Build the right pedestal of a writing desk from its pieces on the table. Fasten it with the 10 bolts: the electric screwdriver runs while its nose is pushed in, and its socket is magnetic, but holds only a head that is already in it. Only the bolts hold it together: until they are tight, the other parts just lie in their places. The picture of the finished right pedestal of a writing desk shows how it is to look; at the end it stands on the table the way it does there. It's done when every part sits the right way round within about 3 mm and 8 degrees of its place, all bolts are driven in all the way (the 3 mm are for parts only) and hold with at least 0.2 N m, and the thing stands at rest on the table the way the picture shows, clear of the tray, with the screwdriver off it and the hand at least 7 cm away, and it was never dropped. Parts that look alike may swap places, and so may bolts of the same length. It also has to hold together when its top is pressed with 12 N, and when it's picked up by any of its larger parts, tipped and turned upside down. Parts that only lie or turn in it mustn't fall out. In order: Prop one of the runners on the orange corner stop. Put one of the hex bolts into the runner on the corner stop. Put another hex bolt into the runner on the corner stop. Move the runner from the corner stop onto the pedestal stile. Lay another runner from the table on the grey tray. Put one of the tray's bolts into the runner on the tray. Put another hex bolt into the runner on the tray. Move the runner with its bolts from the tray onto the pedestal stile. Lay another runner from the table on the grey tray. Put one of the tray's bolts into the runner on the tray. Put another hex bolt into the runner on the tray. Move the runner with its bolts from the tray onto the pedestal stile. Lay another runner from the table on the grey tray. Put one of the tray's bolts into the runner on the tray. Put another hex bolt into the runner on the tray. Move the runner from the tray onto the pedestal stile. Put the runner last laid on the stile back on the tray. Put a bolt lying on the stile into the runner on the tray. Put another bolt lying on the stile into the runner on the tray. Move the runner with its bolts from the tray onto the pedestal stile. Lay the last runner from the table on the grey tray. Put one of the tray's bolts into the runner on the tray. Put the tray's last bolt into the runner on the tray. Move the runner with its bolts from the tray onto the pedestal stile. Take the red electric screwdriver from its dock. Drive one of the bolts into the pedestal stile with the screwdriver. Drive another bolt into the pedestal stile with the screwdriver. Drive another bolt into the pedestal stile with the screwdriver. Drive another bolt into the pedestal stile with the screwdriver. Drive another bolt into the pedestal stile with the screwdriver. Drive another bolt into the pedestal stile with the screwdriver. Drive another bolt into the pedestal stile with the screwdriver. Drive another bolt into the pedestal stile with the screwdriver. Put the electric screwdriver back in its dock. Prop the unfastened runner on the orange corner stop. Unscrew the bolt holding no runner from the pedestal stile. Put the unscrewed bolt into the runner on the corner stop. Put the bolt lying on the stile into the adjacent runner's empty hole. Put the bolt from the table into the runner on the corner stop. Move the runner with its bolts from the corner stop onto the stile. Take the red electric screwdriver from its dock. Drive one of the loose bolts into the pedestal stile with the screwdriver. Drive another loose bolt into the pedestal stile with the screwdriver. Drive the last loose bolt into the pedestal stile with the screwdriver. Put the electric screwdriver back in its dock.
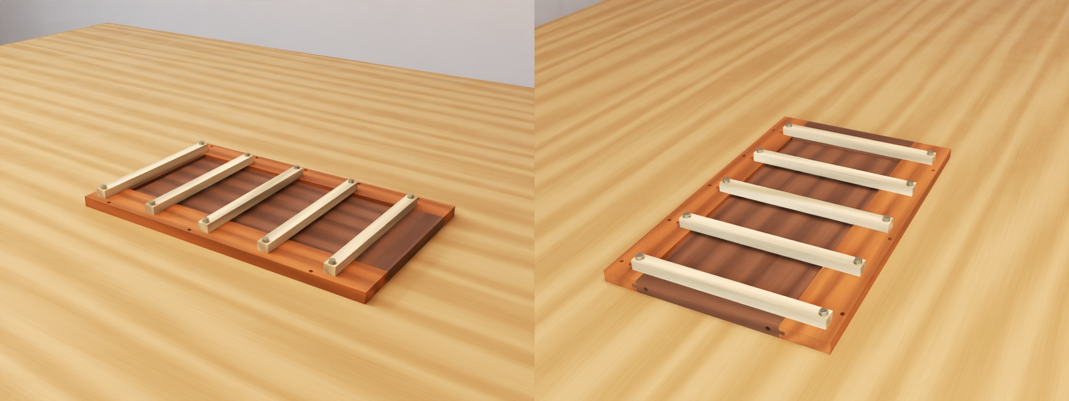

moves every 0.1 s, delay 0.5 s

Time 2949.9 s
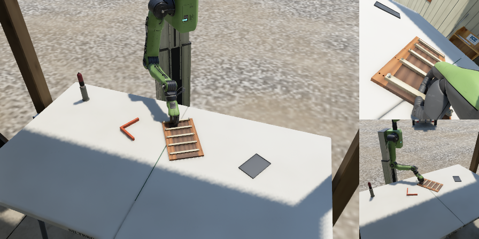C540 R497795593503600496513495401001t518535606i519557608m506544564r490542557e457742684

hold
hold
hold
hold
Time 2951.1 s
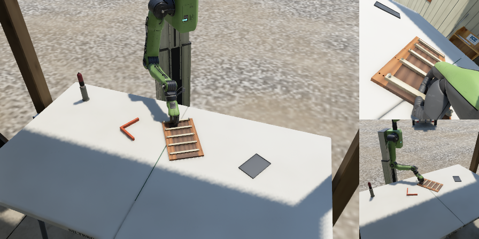C540 R497795593503600496513495401001t518535606i519557608m506544564r490542557e457742684

hold
hold
R501499500
hold
R500499501500501499500t501504498
R500499501499501499500
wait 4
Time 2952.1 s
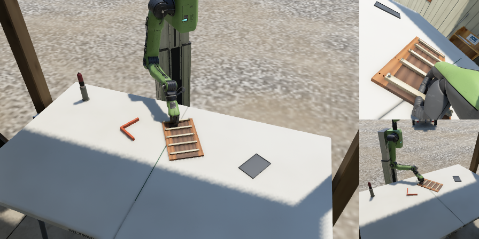C540 R497794594503600496512495401001t518535606i518557608m506544564r490542557e456742685

hold
hold
hold
hold
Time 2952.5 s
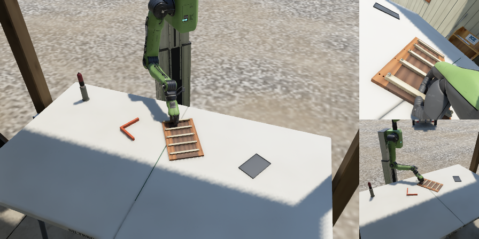C540 R497794594504600495512495401000t518535606i518557608m506544564r490542557e456742685

hold
hold
hold
hold
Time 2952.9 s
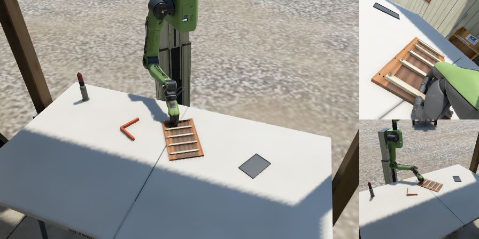C540 R497794594504600495512495401000t518535606i518557608m506544564r490542557e456742685

hold
hold
hold
hold
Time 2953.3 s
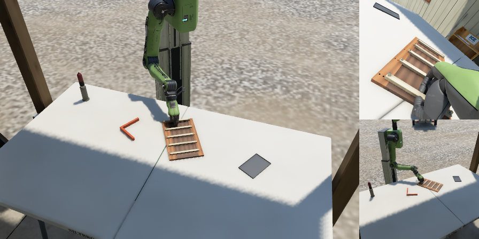C540 R497794594504600495512495401000t518535606i518557608m506544564r490542557e456742685

hold
hold
hold
hold
